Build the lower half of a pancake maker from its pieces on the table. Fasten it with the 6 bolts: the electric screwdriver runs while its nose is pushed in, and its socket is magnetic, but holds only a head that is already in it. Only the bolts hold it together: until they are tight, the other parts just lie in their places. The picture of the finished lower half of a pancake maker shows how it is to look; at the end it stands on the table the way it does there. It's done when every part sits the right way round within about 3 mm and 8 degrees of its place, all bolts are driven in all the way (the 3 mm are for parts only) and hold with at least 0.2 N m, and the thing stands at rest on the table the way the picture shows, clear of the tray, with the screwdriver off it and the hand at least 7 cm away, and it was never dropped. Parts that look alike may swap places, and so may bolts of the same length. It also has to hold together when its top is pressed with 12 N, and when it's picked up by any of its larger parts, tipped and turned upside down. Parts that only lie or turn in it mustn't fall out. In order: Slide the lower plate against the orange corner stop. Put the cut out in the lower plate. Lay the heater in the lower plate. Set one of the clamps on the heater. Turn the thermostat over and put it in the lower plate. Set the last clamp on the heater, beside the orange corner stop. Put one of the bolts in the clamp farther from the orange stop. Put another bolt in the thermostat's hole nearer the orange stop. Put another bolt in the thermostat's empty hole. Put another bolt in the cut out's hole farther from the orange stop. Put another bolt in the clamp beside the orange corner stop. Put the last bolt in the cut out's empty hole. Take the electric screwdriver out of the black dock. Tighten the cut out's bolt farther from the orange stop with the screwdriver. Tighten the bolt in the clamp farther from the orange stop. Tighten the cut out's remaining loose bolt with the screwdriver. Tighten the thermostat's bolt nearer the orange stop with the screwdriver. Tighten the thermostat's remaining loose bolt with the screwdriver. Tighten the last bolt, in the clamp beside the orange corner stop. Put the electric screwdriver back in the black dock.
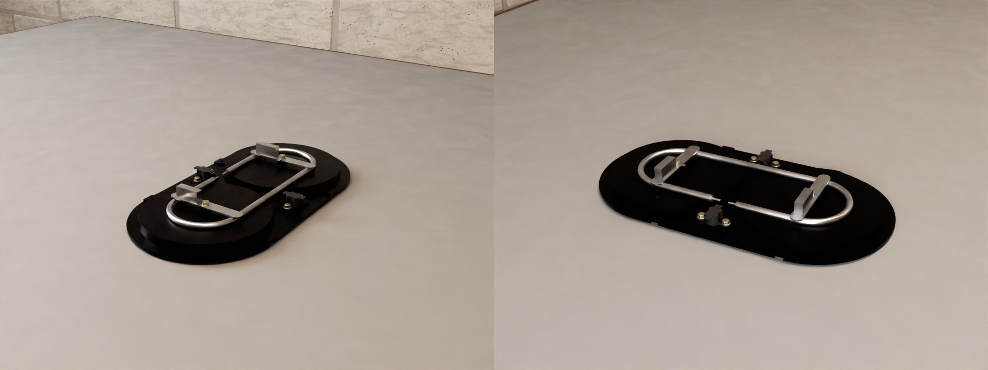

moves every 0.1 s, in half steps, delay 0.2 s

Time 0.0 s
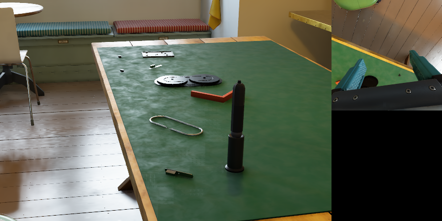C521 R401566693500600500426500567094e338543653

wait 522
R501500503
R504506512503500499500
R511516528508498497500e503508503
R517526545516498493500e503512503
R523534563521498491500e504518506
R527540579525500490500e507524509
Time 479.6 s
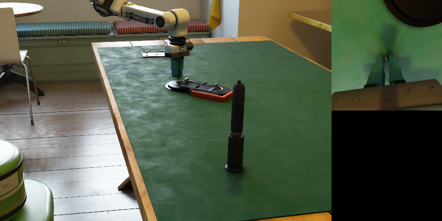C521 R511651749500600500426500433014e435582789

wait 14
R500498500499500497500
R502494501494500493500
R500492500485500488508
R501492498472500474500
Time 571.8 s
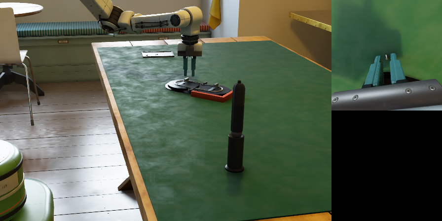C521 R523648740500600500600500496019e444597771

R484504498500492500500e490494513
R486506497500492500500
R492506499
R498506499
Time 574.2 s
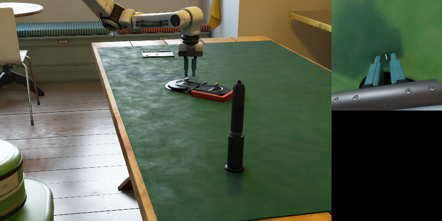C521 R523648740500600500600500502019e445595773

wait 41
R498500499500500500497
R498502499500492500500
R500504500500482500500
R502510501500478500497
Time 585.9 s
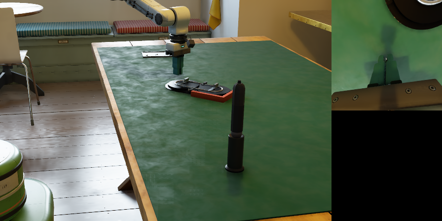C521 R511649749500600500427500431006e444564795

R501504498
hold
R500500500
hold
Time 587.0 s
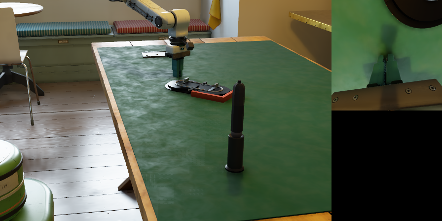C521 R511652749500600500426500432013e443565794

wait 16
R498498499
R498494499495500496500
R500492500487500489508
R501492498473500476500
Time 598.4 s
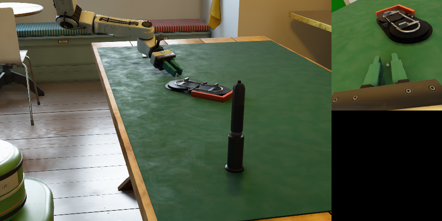C521 R512648748559537428423500436022e397596783

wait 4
R500500500500500500497
R500500500500500500509
hold
hold
hold
R500498500500500500497
hold
hold
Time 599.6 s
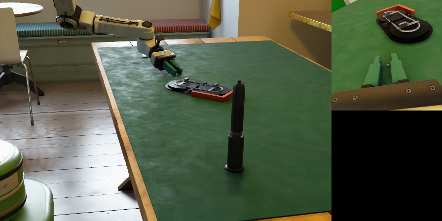C521 R512648748559537428423500436021e397596783

hold
hold
R498500499500500500497
hold
R500500500500500500497
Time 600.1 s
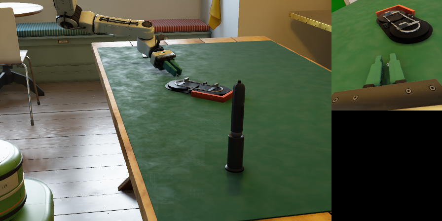C521 R512648748559537428423500436016e397596783

hold
R500500500500500500497
hold
hold
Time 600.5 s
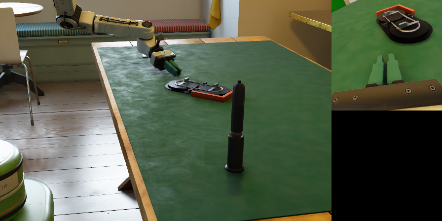C521 R512648748559537428423500436006e397596783

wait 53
R500498500500500500497
R500492500
R501486498502502501500
R501478498504502501504
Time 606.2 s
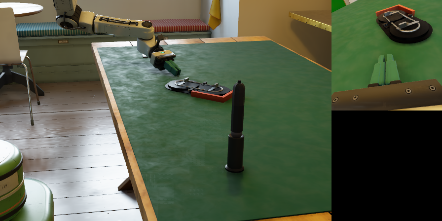C521 R512648748559537428423500436005e397596783

R501472496507504505500
R505470493516506513500
R509472488527510519500
R511478483539516528500
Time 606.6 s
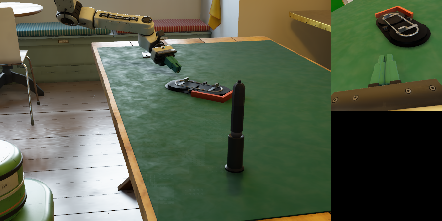C521 R512642748555544429421500439005e399588789

R514484482548520531500e603382560
R515484478554522532500
R516486476555524530500
R516486476553528525500
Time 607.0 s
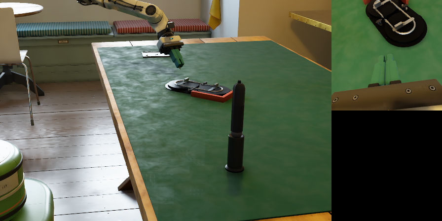C521 R515639745537570439414500448005e411571800

R515488478547536518500
R514492480534546511500
R514496480523556507500
R515498478516562504500
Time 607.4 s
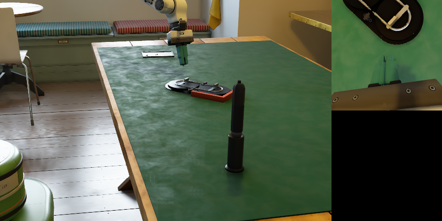C521 R518636740510593465403501474005e443549799

R516498476511568500500
R515498478509570499500e559494463
R514498480509570499500
R512500479508568497500
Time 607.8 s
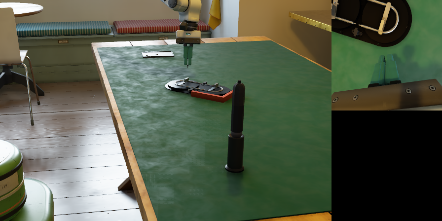C521 R521636736496596472401500515005e454546794

R512500479508568497500
R512500481507570494500
R514498480507570494500
R516498481507568494500
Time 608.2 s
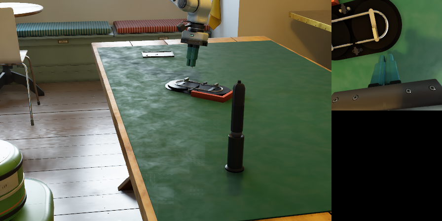C521 R524636731486597482420500560005e465544786

R515500478505568493500
R515502478504570491500
R515502478504570491500
R516506476502570490500
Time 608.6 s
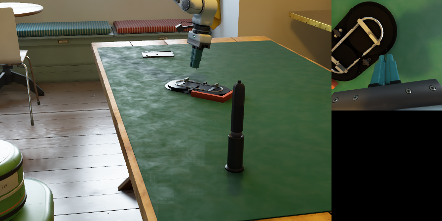C521 R528636727485599494465500594005e474542778

R516510476500568489500
R516512474500568489500
R517514472498566489500
R518514475497560490500
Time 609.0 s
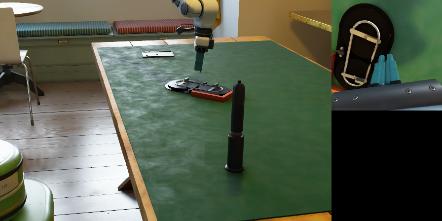C521 R531638722490600501508500600005e478542774

R515514478497550492500
R510510485498538493500
R505506491498524495500
hold
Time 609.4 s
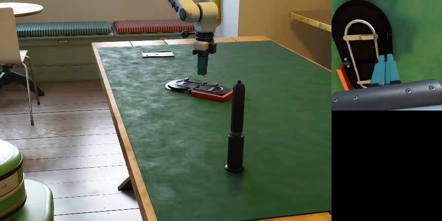C521 R534641717497600502547500588005e481543770

R501500498
R500500500500500500500
hold
R500498500
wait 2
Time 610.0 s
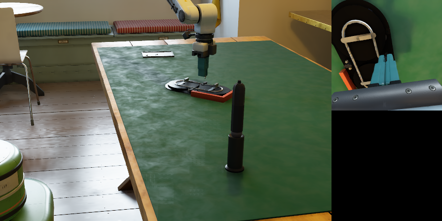C521 R535641717499600501553500585005e481543770

R500500500
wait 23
R497504501
R495510502
R492518503
R492524505e493522506
R493524506
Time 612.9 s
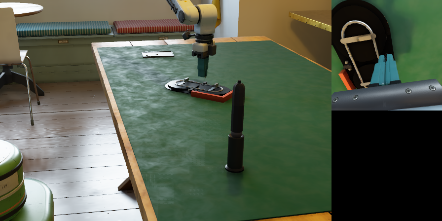C521 R534642717499600501553500585005e481544770

R495518502
R497510501
R498508499
R497508501
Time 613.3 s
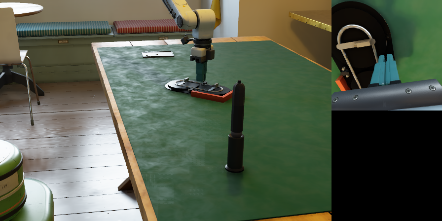C521 R533647718499600501553500585005e480547771

hold
hold
hold
hold
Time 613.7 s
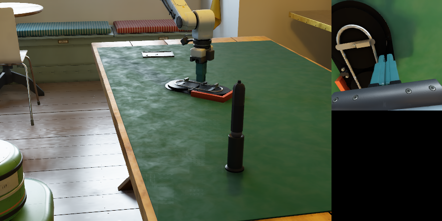C521 R533647718499600501554499584005e480548771

hold
R496506500
R496504500
hold
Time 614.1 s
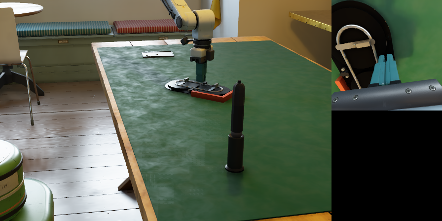C521 R533647718499600501553499584005e480548771

hold
hold
hold
hold
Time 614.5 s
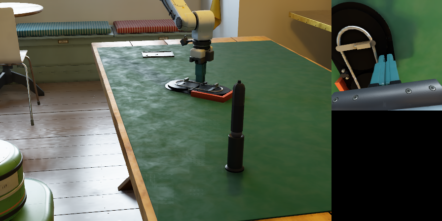C521 R533648718499600501553500585005e480548771

hold
R500500500
hold
hold
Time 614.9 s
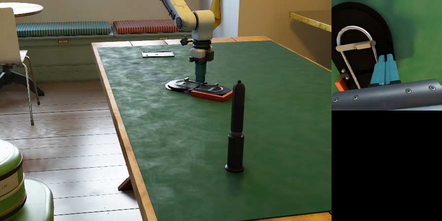C521 R533648718499600501553500585005e480548771

R500500500
hold
hold
hold
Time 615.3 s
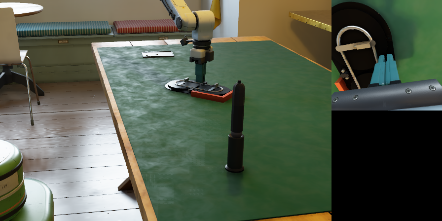C521 R533648718499600501553500585005e480548771

hold
R500500500
R502502501
R502504501
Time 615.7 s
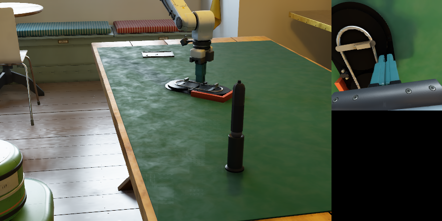C521 R533648718499600501553500585005e480548771

hold
hold
hold
hold
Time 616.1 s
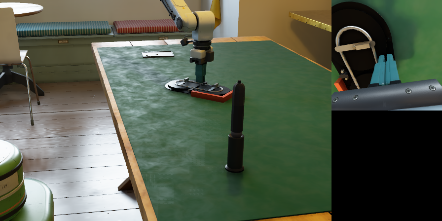C521 R533648718498600501553500585005e480548770

hold
R502502501
R502502501500500500514
R502502501500500500506
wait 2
R499502497500500500497
